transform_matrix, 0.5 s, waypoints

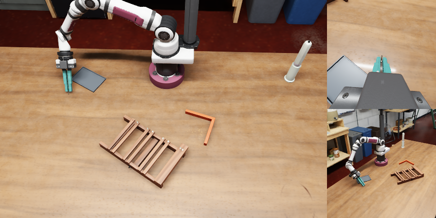R 110 -454 15, 67 3 -74, 5 -100 0, 6. Camera 903 62 1084, -55 -5 -84, -6 100 -3
matrix: 0.742 0.050 0.669 0.110 0.039 -0.999 0.031 -0.454 0.670 0.003 -0.743 0.015; gripper: 0.006

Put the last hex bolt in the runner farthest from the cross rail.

matrix: 0.743 0.049 0.668 0.112 0.033 -0.999 0.036 -0.453 0.669 -0.005 -0.743 0.053; gripper: 0.003
